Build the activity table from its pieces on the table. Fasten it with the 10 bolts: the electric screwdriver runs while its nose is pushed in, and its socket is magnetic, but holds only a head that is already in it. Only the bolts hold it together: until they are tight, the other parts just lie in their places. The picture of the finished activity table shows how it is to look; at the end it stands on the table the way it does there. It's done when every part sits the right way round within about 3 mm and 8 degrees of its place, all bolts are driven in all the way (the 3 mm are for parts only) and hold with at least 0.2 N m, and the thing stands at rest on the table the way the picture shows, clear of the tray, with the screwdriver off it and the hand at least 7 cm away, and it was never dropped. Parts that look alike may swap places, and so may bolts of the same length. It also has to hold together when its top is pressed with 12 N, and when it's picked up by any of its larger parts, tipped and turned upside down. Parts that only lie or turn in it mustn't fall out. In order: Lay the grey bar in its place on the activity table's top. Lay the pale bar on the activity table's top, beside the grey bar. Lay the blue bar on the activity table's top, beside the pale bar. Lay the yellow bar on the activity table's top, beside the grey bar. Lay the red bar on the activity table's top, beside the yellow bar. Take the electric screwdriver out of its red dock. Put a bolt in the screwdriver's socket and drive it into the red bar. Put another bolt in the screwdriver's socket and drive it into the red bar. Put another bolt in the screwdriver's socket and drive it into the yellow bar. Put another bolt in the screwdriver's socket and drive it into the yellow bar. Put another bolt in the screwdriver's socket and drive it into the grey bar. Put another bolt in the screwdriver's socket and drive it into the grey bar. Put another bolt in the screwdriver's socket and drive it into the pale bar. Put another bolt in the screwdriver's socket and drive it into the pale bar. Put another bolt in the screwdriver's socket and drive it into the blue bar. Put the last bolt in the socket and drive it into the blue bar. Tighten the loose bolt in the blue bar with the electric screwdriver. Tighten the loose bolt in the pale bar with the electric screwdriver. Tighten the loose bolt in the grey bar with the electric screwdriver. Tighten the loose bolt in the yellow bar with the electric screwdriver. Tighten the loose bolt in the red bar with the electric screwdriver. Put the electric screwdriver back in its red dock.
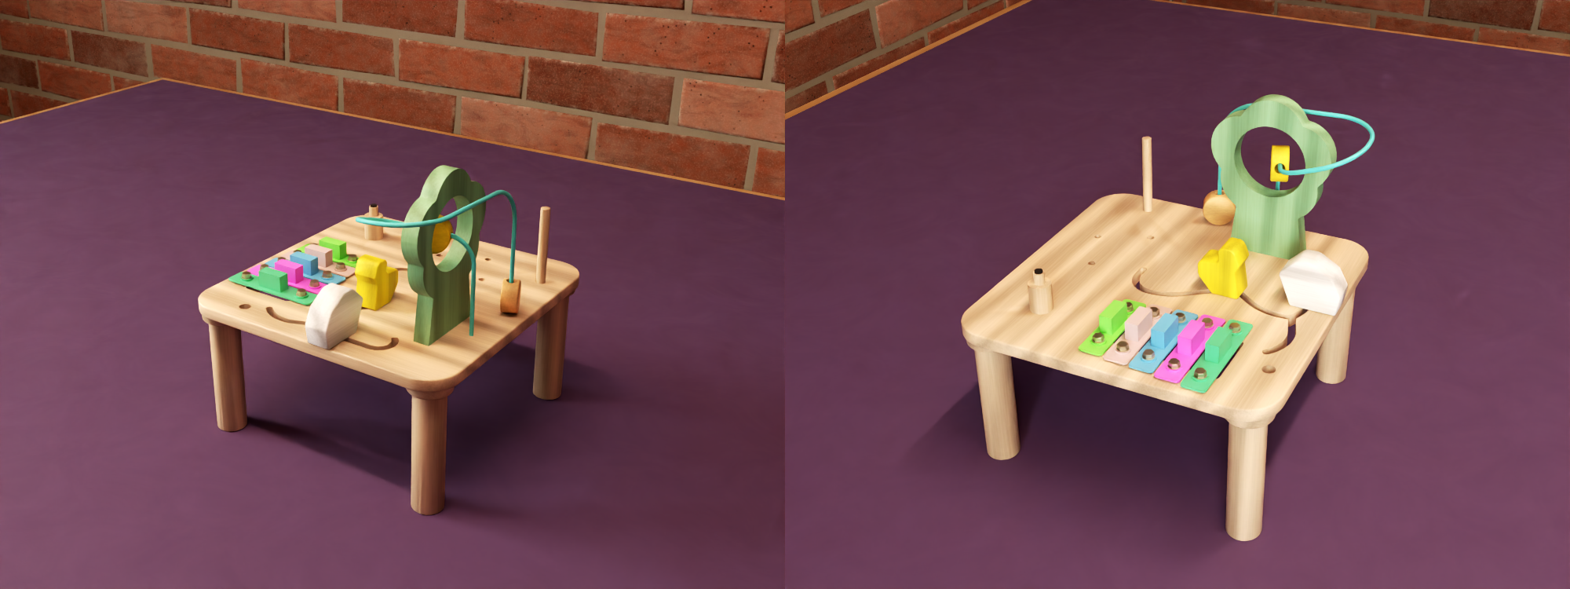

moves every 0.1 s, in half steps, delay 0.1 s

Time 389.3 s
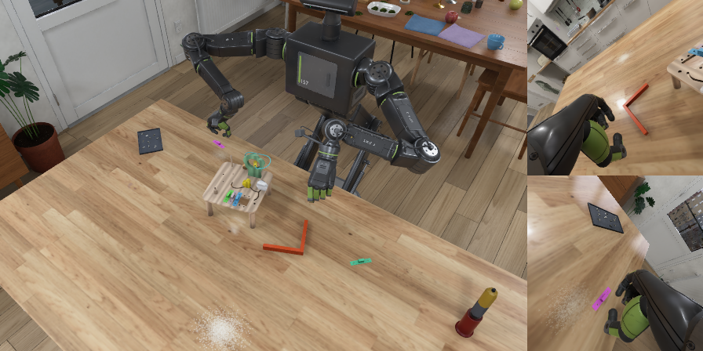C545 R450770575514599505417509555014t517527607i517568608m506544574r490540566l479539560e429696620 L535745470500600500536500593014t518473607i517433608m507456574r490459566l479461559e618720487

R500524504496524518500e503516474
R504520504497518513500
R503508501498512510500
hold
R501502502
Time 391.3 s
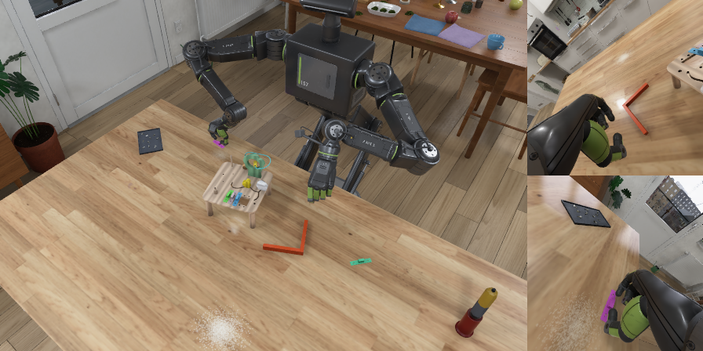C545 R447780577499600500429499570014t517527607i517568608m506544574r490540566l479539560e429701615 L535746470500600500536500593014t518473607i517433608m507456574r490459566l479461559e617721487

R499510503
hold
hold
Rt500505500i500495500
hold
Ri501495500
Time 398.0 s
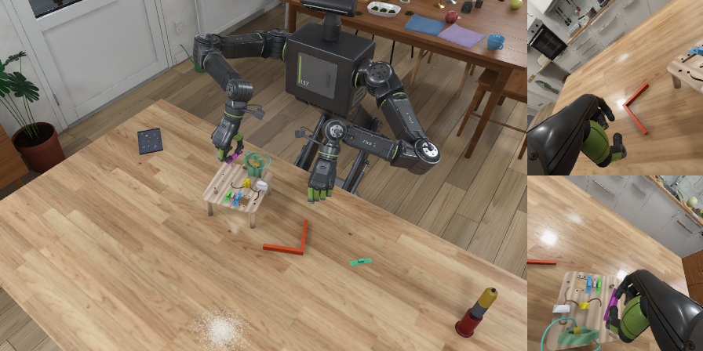C545 R471727494516598509431518430006t518532607i518560608m506545563r490543556l479542550e448676577 L535746470500600500536500593014t518473607i517433608m507456574r490459566l479461559e618720487

R518542446489470510500
R509554464491472509500
R503560479490476507500
R503564487490478507500
R505566493491480509500
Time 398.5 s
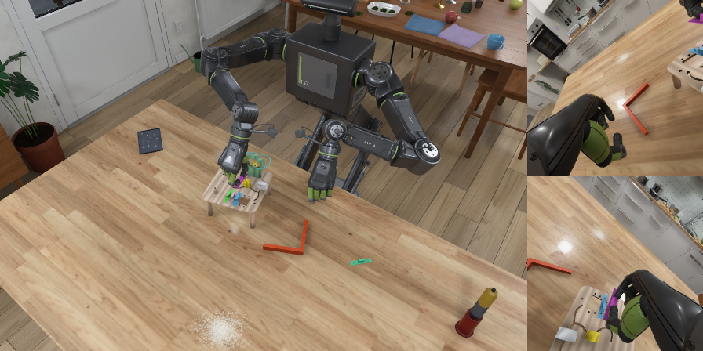C545 R475738479507600505452507412006t518532607i518560608m506545563r490543556l479542550e452684569 L535746470500600500536500593014t518473607i517433608m507456574r490459566l479461559e618720487

R504558494493482508500
R501548497494486505500
R500526500496492502500
R499508503
hold
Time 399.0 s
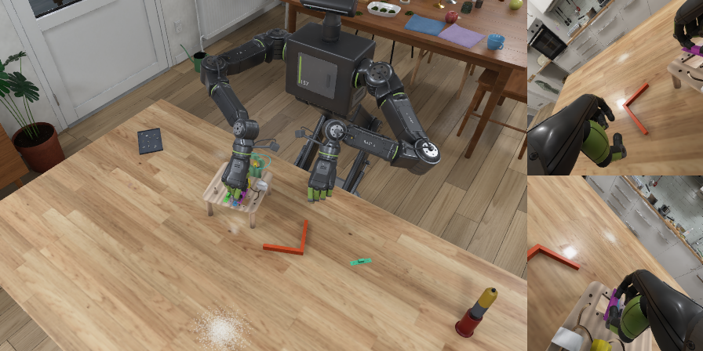C545 R476752477501600500465500406006t518532607i518560608m506545563r490543556l479542550e452692569 L535746470500600500536500593014t518473607i517433608m507456574r490459566l479461559e618720487

R499498503
hold
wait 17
R500508504496500502500
R502520504
R499524503496500502500t499503498
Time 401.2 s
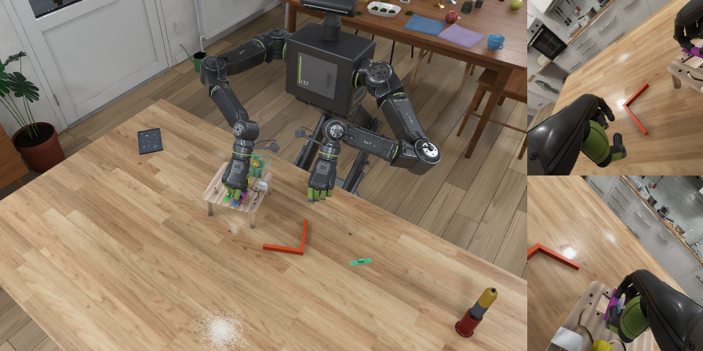C545 R476753477500600499466499406006t518532607i518560608m506545563r490543556l479542550e451692569 L535746470500600500536500593014t518473607i517433608m507456574r490459566l479461559e618720487

R498516501
R499510503
R499504503
R499500503
hold
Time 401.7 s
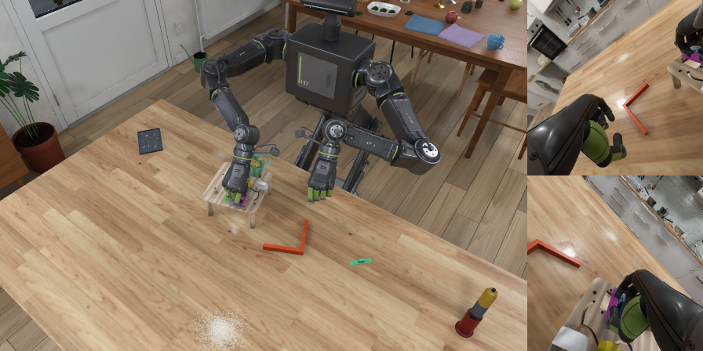C545 R476758477499600497466497406006t517532606i518560608m506545563r490543556l479542550e451695569 L535746470500600500536500593014t518473607i517433608m507456574r490459566l479461559e618720487

R497500504
hold
R496498504
R496498504
R498500505
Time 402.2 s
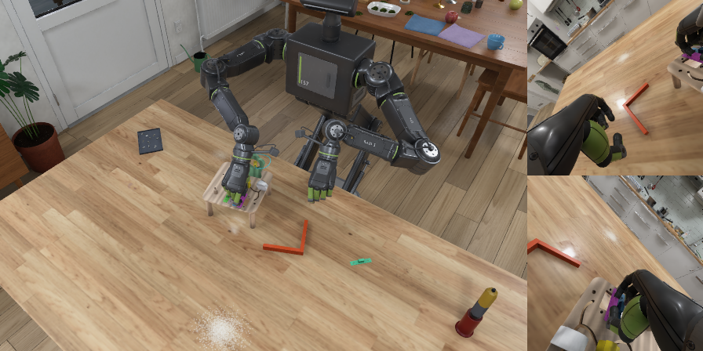C545 R475758477499600498466497406006t517532606i518560608m506545563r490543556l479542550e451695570 L535746470500600500536500593014t518473607i517433608m507456574r490459566l479461559e618720487

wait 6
Rt500502499
hold
R499500503
hold
hold
Rt501503499
hold
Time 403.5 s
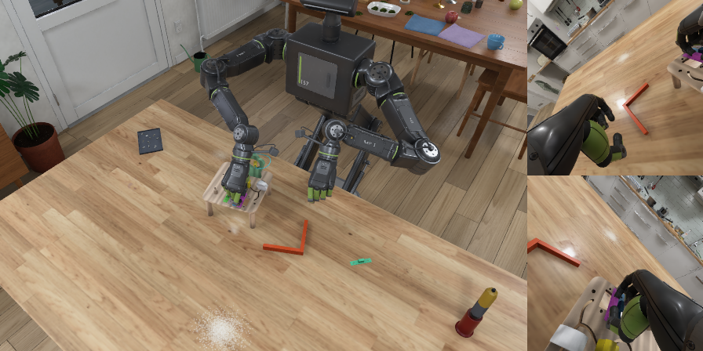C545 R475758477499600498466497406006t517532606i518560608m506545563r490543556l479542550e451695570 L535746470500600500536500593014t518473607i517433608m507456574r490459566l479461559e618720487

Rt500501499i500497498
R500500504t499500500i500499500
Rt500498500i500502500
Rt500495500i500504500
Rt500494502i499506500m500499502r500499502l500499501
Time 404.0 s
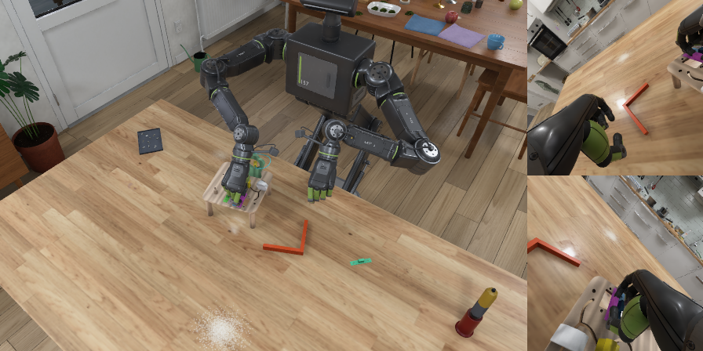C545 R475758477499600498466498406008t517531606i518562608m506545563r490543556l479542550e451695570 L535746470500600500536500593014t518473607i517433608m507456574r490459566l479461559e618720487

Rt500494502i499506500m500499506r500498504l500498505
Rt500495501i499505500r500497505l500499504
Rt500496500i500501500m500500506r500498506l501498504
R499496503i500499500m500500506r500500504l500499504
R500492504t500500499m500500505r500500505l500499505
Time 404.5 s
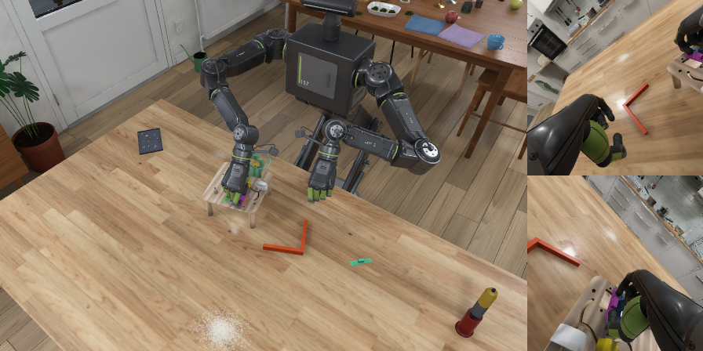C545 R475758477499600498466498406016t517525607i517568608m506544570r490540562l479539555e451695570 L535746470500600500536500593014t518473607i517433608m507456574r490459566l479461559e618720487

R500486504t500502499i500498499m500500502r500500503l500500503
R499480503t500506498i501496498m500500498r500500499l500501499
R496476502m500500497r500500497l501500497
R493476504t500504499i500497499m500500497l501500497
R491482505t500498502i499503502m500500503r500500502l500500502
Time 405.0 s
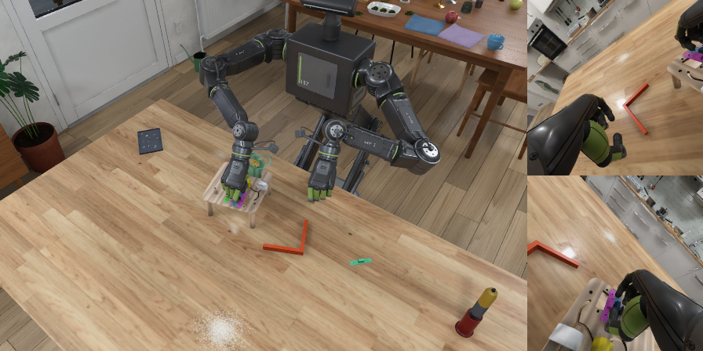C545 R475754478499600498466497406010t517529605i518564606m506544571r490540563l479539557e450693570 L535746470500600500536500593014t518473607i517433608m507456574r490459566l479461559e618720487

R493490504t500497502m500500502r500500502
Rm500500502r500500502
Rm500500501r500500502l500500501
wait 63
Li500499500
R501482506502502499500 L499486503500504500500
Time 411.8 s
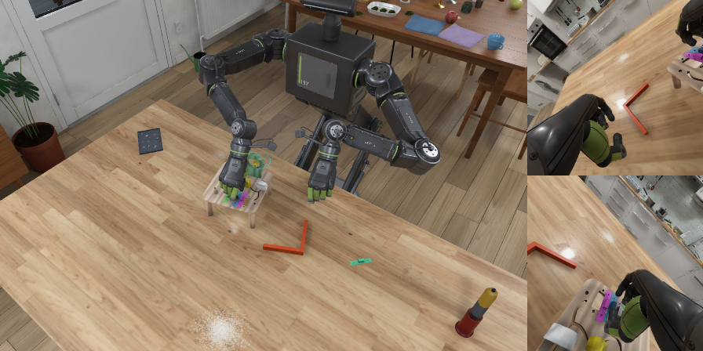C545 R473753478499600498466497406014t517527607i517567608m506543574r490540566l479539559e450692571 L535746470500600500536500593014t518473607i517433608m507456574r490459566l479461559e618720487

R500460509504502496500 L498470501500512500500
R498434514506502495500 L509472491500522500500
R497416517508502494500 L523490479500528500500
R501408529512502492500 L538516465500532500500
R504412543514502488500 L547536452498534501500
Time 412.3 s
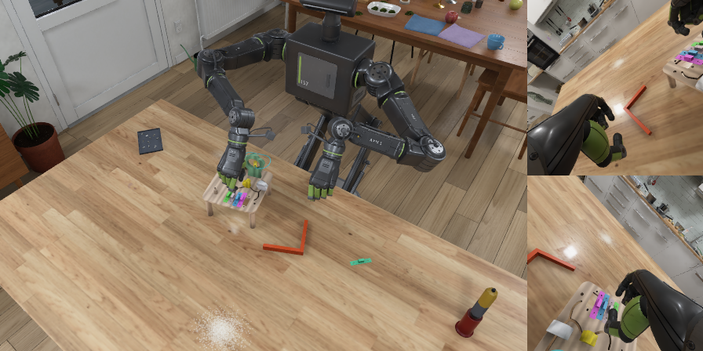C545 R473741480503600502464503407014t517527607i517567608m506543574r490540566l479539559e449685573 L537742467500600500549499587014t518473607i517432608m507456574r490459566l479461559e623717488

R503432563514500488500 L553544444499534503500
R498456584515500490500 L553542442501534502500
R496480598515500490500 L555542441500536500500
R496496603513500491500 L557542440498536501500
R496502603514498493500 L557544440498534501500
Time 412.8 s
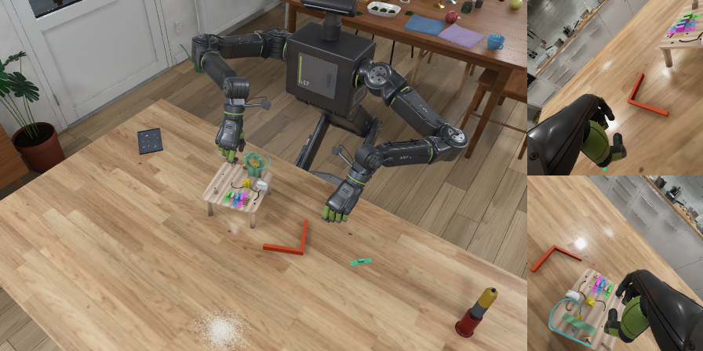C545 R474725499512598514464518408014t517527607i517567608m506543574r490540566l479539559e443677584 L551753452500600501574499567014t518473607i517432608m507456574r490459566l479461559e640713495

R498500602514498493500 L558548442498534501500
R501500600514498493500 L553548446500534500500
R502502602515498495500e477496565 L552548447499536498500
R501504605515496495500 L546546454497534499500
R500504606515496495500 L538544461497532499500
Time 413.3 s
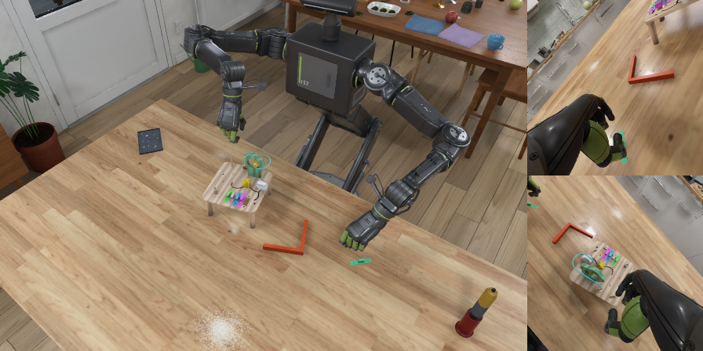C545 R474726526517595526467531411014t517527607i517567608m506543574r490540566l479539559e434677601 L566767436500600501592499540014t518473607i517432608m507456574r490459566l479461559e641715497

R500510598514496497500 L524540477497526499500
R500522589515494499500 L509534491500520500500
R503534572515494499500 L502522499500512500500
R505544554513494500500 L499506503
R505554536512494501500e496516506 L501500502
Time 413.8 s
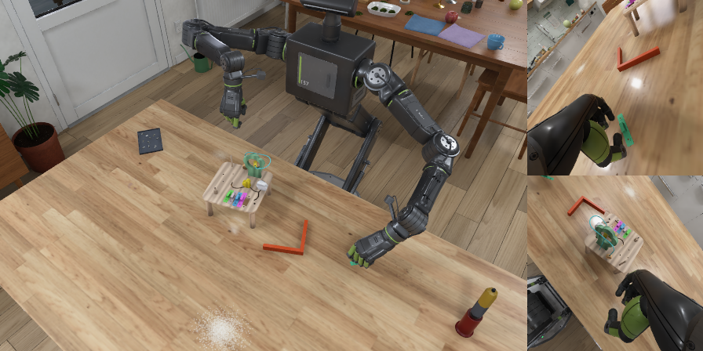C545 R475730550518590539472542414014t517527607i517567608m506543574r490540566l479539559e431680617 L572777430499600501598500519014t518473607i517432608m507456574r490459566l479461559e635721495

R503560523510496502500
R502556517508496503500
R502548513505496502500
R500530509503498501500
R500510504
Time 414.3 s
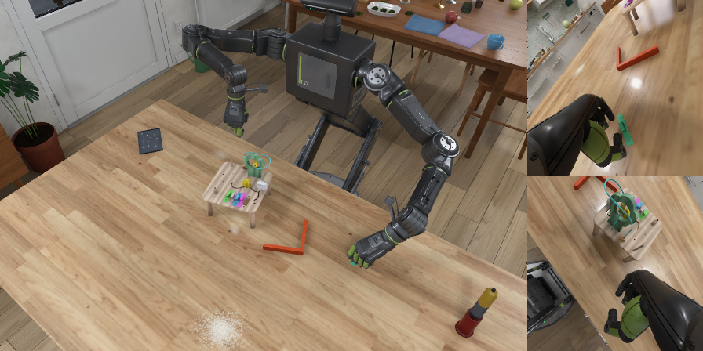C545 R476745557515587547475550417014t517527607i517567608m506543574r490540566l479539559e430686617 L572777430500600501598500519014t518473607i517432608m507456574r490459566l479461559e635721495

hold
R501498502500500500500
hold
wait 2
R499498503
hold
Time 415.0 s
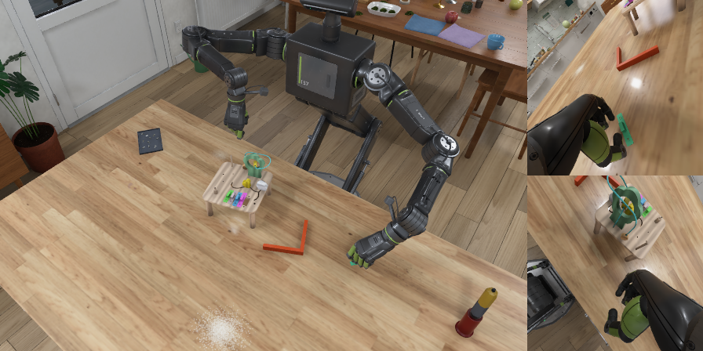C545 R476746557515587548475550417014t517527607i517567608m506543574r490540566l479539559e430686616 L572777430500600501598500519014t518473607i517432608m507456574r490459566l479461559e635721495

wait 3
L499498503
L496506506
L493516508
L495520507
L496518504
hold
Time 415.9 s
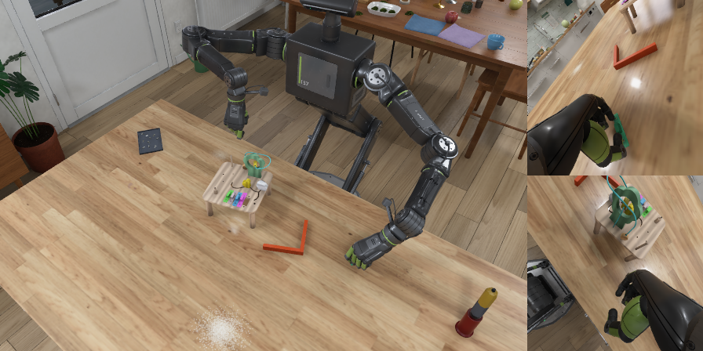C545 R476746557515587548475550417014t517527607i517567608m506543574r490540566l479539559e430686617 L571781431500600501598500519014t518473607i517432608m507456574r490459566l479461559e634722495

L499502503
Lt500496500i500504500
Lt500495500i501505500
Li501505500
Li501505500
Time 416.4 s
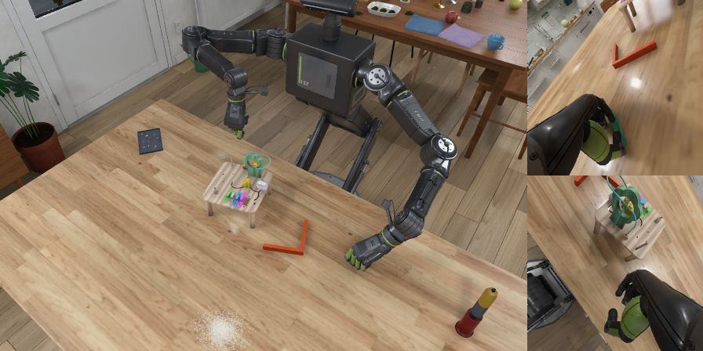C545 R476746557515587548475550417014t517527607i517567608m506543574r490540566l479539559e430686617 L571782431500600501598500519009t518470607i518436608m507456574r490459566l479461559e634723495

Li500505500
Lt500503500i500501500
Lt500500498i500502498m500500499r500500499
Lt500497497i501503497m500500497r500500497l501500497
Lt500497498
Lt500496499i500504499m500500497r500500497
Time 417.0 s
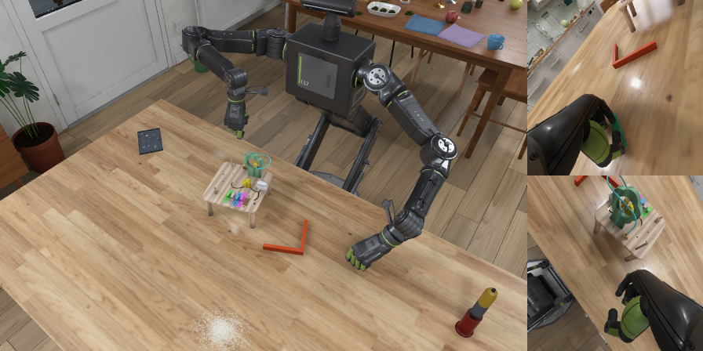C545 R476746557515587548475550417014t517527607i517567608m506543574r490540566l479539559e430686617 L571782431500600501598500519006t518469605i518439607m507456572r490459564l479461558e634723495

Li500505499m500500497r500500497l500500498
Lm500500497l500500498
Li501506498m500500497r500500497l500500498
Lm500500497l500499498
Lm500500497r500499497l500499498
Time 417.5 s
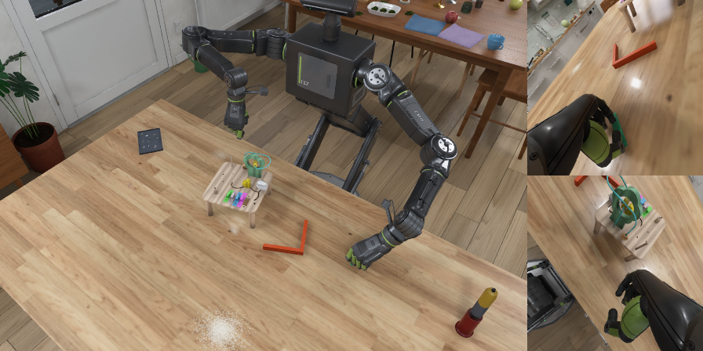C545 R476746557515587548475550417014t517527607i517567608m506543574r490540566l479539559e430686617 L571782431500600501598500519005t518468606i518439608m507456568r490459560l479461554e634723495

Lm500500497l500499498
Lm500500497r500499498l500499498
Lm500499498r500499498
Lm500499498l500499499
Lr500499499
hold
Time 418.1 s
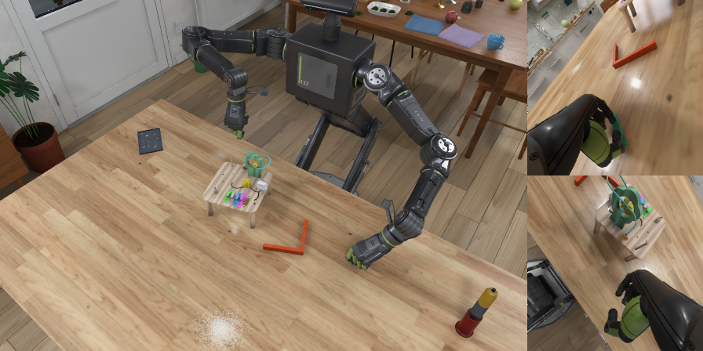C545 R476746557515587548475550417014t517527607i517567608m506543574r490540566l479539559e430686617 L571782431500600501598500519006t518468606i518439608m507455563r490458556l479459551e634723495

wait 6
L499496503
L498480501504500498500
L496458500511496499500
L490432503517492498500
L488412506521488496500
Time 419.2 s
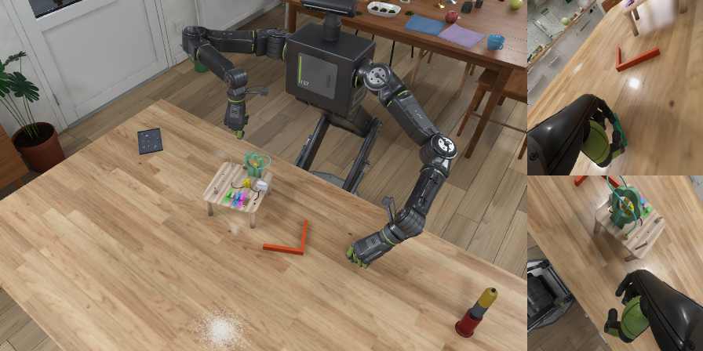C545 R476746557515587548475550417014t517527607i517567608m506543574r490540566l479539559e430686617 L570777431500600506598498521006t518468606i518440608m507455562r490457556l479458551e633722494

L483402506524486495500e479464477
L479398506525484492500
L462408513523482488500
L445418523523478484500
L425444533518476482500
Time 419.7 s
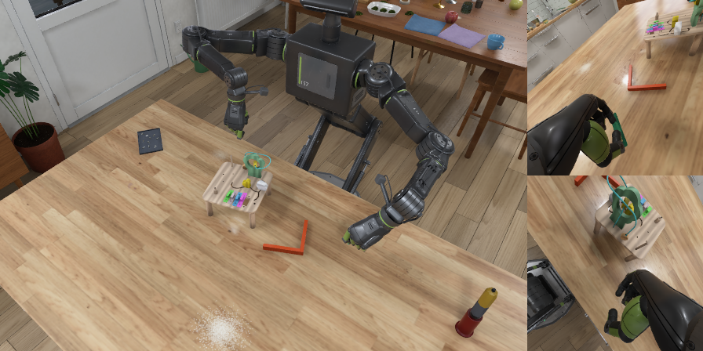C545 R476746557515587548475550417014t517527607i517567608m506543574r490540566l479539559e430686617 L563752434505596528593485534006t518468606i518440608m507455562r490457556l479458551e627714488

L416470538511476481500
L411486545504476482500i501506497
L412488547501474484500
L411492550495474487500
L409494550492474488500e450494489
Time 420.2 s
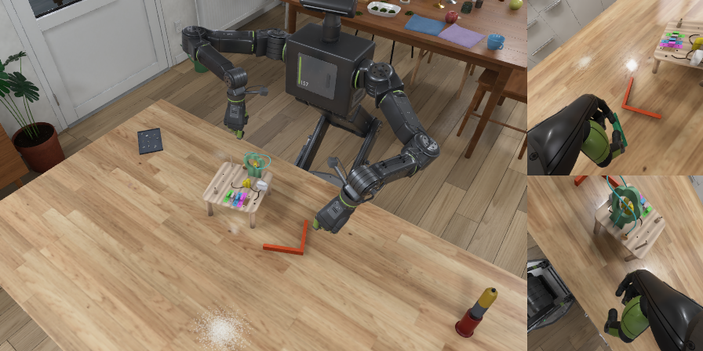C545 R476746557515587548475550417014t517527607i517567608m506543574r490540566l479539559e430686617 L541745445513592537579468553006t518468606i518440608m507455562r490457556l479458551e614712483

L407500551488474490500
L408502549486474494500
L410502548484476495500t500498499
L408498549483476497500
L407496551480476501500
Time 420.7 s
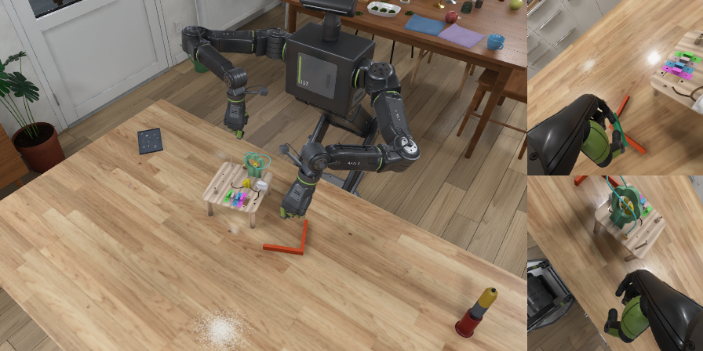C545 R475746557515587548475550417014t517527607i517567608m506543574r490540566l479539559e430686617 L516746457512595528561471573006t518468607i518440608m507455562r490457556l479458551e599712481

L408498553480478501500
L408498553479478504500e415494509
L411498550480478505500
L420502545479480506500
L429508541479480508500
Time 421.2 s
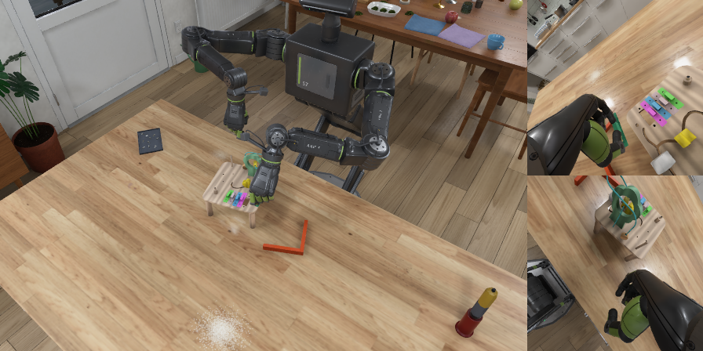C545 R475746557515587548475550417014t517527607i517567608m506543574r490540566l479539559e430687617 L490746470506599512545487588006t518468607i518440608m507455562r490457556l479458551e577711483

L454522530484484508500
L479534517488490506500
L496526506493494504500
hold
hold
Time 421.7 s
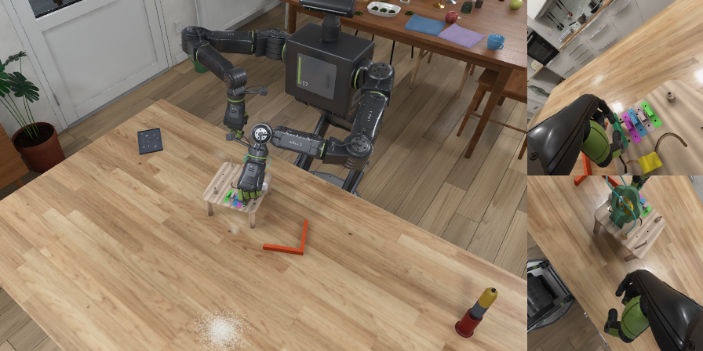C545 R475746557515587548475550417014t517527607i517567608m506543574r490540566l479539559e430686617 L481752475500600500535500594006t518468607i518440608m507455562r490457556l479458551e566715488

L503498501
Lt499497498
hold
hold
hold
hold
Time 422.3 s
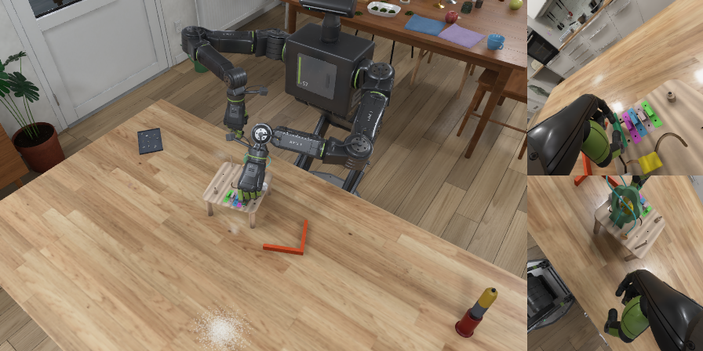C545 R475746557515587548475550417014t517527607i517567608m506543574r490540566l479539559e430686617 L481752475500600500535500594006t518468607i518440608m507455562r490457556l479458551e566715488

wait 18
L503502501
L503512501500504504500
L503520501499506507500
L503520501
L503514501
L500508500
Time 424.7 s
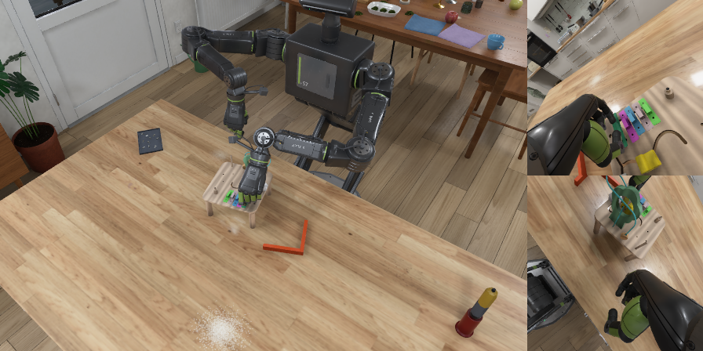C545 R475746557515587548475550417014t517527607i517567608m506543574r490540566l479539559e430686617 L481756475497600500538501593006t518468607i518440608m507455562r490457556l479458551e568718488

hold
L501502502t500498499
L501502502
L499502503
L497502504
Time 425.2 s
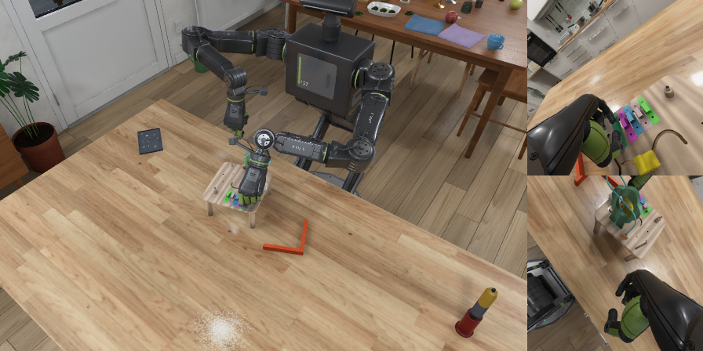C545 R475746557515587548475550417014t517527607i517567608m506543574r490540566l479539559e430686617 L481757475497600500537501593006t517468606i518440608m507455562r490457556l479458551e568718488

hold
hold
L499504503
hold
hold
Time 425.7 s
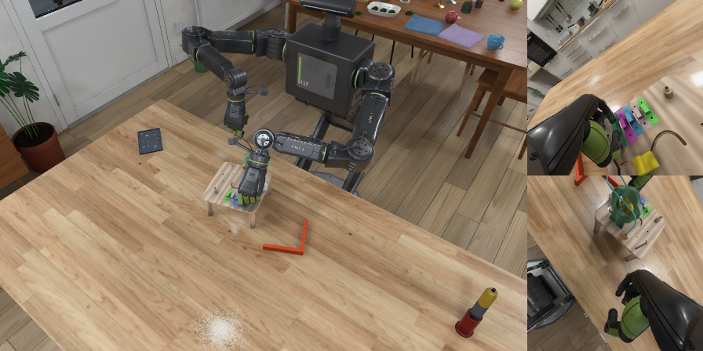C545 R475746557515587548475550417014t517527607i517567608m506543574r490540566l479539559e430686617 L481758475497600500537501593006t517468607i518440608m507455562r490457556l479458551e568718488

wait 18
L500502504502498499500
L500504504502494499500
L498504505500494500500
L500504504500496500500
Lt500499499i500503498
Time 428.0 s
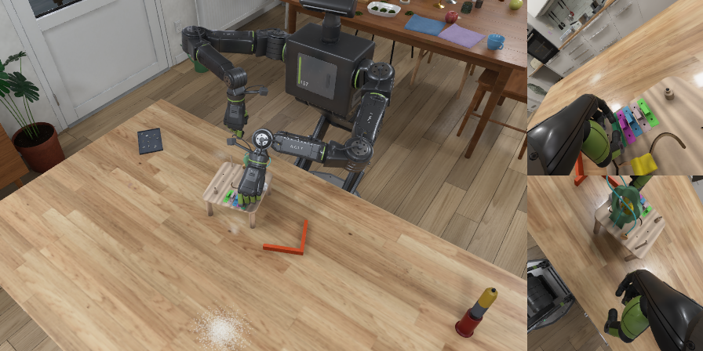C545 R475746557515587548475550417014t517527607i517567608m506543574r490540566l479539559e430686617 L480758475497600500534501594006t517468606i518440608m507455562r490457556l479458551e567719488

Lt500501500i500501500
L501504502t500503500i500498500
Lt500505501i500496500
Lt499506501i499493500m500501503r500501502l500501501
Lt500505500m500501506r500503503l501503503
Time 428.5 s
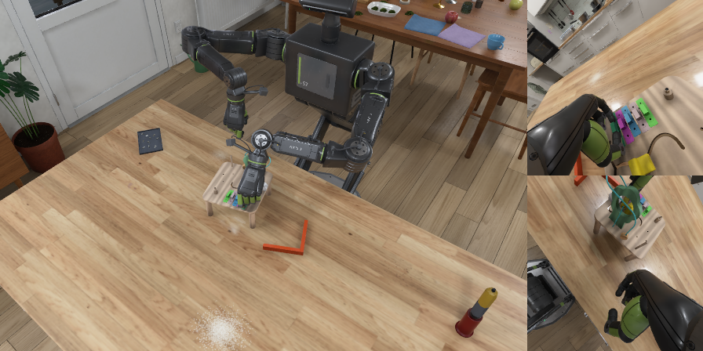C545 R475746557515587548475550417014t517527607i517567608m506543574r490540566l479539559e430686617 L480758475497600500534501594010t517471606i518437607m507455562r490457556l479458551e566719489

Li499494501m500500507r500502506l500502505
Lt501503500i500498500m500500506r500501504l500501503
L502498499t500501500m499500506r500500506l500500506
L502494499t500497499i500503499l500500504
L501488502t500494499i501505499m500500499r500499500l500499500
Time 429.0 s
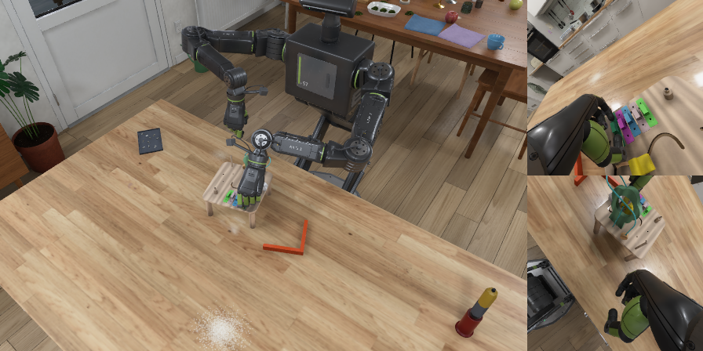C545 R475746557515587548475550417014t517527607i517567608m506543574r490540566l479539559e430686617 L480758475497600500534501594017t517476606i517432607m506456571r490460563l479461556e566719489

L501482502m500500497r500500497l501500497
L504478500t500500501i500499501m500500502r500500501l500500501e500484496
L511478499i499497501r500500502l500500502
L511482499m500500502r500500502l500500502
Lm500500501r500500501l500500501
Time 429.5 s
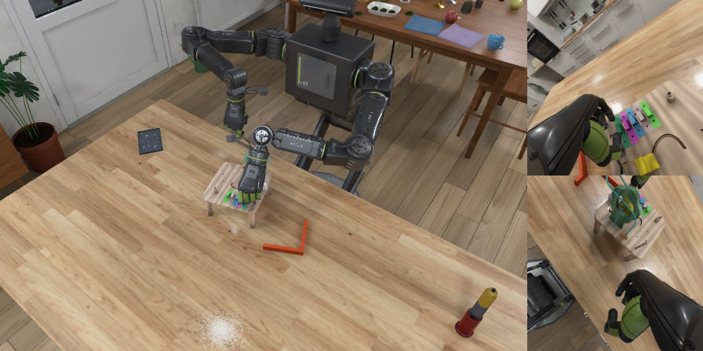C545 R475746557515587548475550417014t517527607i517567608m506543574r490540566l479539559e430686617 L481754475497600500534501594012t517472606i517434608m506456574r490460565l479461559e567716488

hold
hold
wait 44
R503492501 L502492499
R503474501 L502476499
R503458501 L502460499
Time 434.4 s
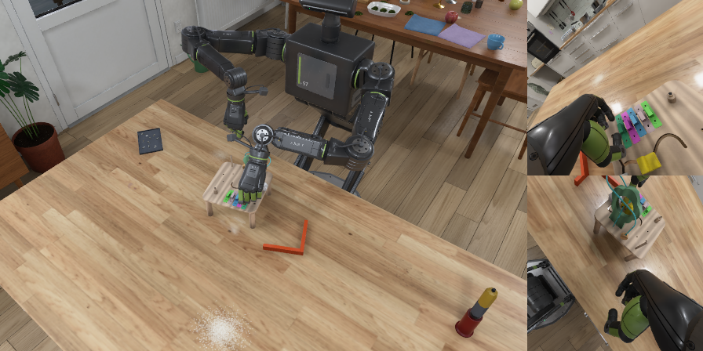C545 R475746557515587548475550417014t517527607i517567608m506543574r490540566l479539559e430686617 L481753475497600500534501594013t517473606i517433608m506456574r490460566l479461559e567716488

R504456503 L503456501
R504462503e503478501 L503464501
R504478503 L503480501
L503492501
L503500501
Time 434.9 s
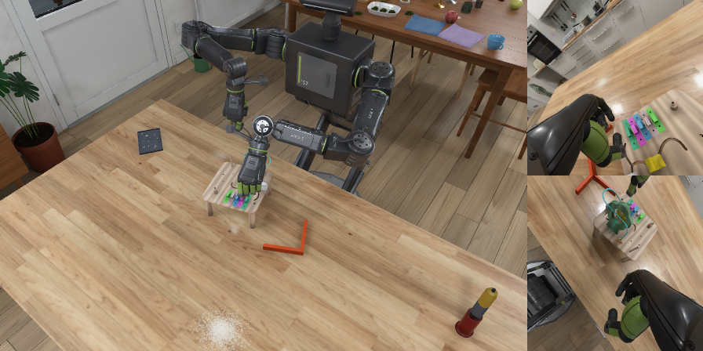C545 R476737557515587547475550417014t517527607i517567608m506543574r490540566l479539559e430681617 L481744475497600500534501594013t517473606i517433608m506456574r490460566l479461559e566711487

hold
hold
B500501500
B500505500
B500514500
B500524500
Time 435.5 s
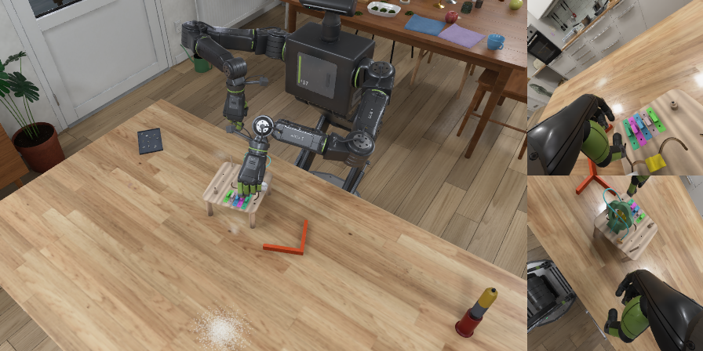C545 R476737557515587548475550417014t517527607i517567608m506543574r490540566l479539559e431682617 L481745475497600500534501594013t517473606i517433608m506456574r490460566l479461559e567711487

B500533500
B500541501
B500548501
B500555500
B500560500
